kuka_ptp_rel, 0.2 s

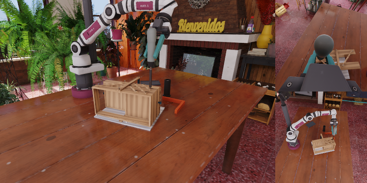R joints -21 48 45 -77 112 59, 527 35 300, 16 -62 -77, -97 -26 1, 29. Camera 954 -446 395, -67 65 -36, 69 72 -1

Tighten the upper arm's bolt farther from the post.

GRIP(0.3)
